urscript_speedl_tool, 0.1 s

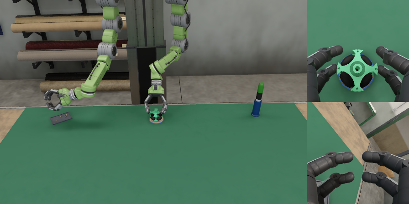R -625 824 1275, -96 26 -2, -23 -79 57, 12, tips 18 -14 130, 18 14 131, -18 14 130, -18 -14 131. L -19 900 1261, -6 74 -67, -100 0 9, 53, tips 18 37 146, 18 -32 146, -18 -42 147, -18 42 146. Base. Camera 963, -2 55 83, 100 3 0

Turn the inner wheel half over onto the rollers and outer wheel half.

speedl(in_tool([-0.124, 0.016, 0.085, 0.16, -0.85, 1.06]), a=5) # right
rq_move(230) # right
set_thumb([0.000, 0.000, 0.000]) # right
set_index([0.000, 0.000, 0.000]) # right
set_middle([0.000, 0.000, 0.000]) # right
set_ring([0.000, 0.000, 0.000]) # right
speedl(in_tool([0.000, 0.000, 0.000, 0.00, 0.00, 0.00]), a=5) # left
rq_move(148) # left
set_thumb([0.000, 0.000, 0.000]) # left
set_index([0.000, 0.000, 0.000]) # left
set_middle([0.000, 0.000, 0.000]) # left
set_ring([0.000, 0.000, 0.000]) # left
set_base([0.000, 0.000, 0.00])
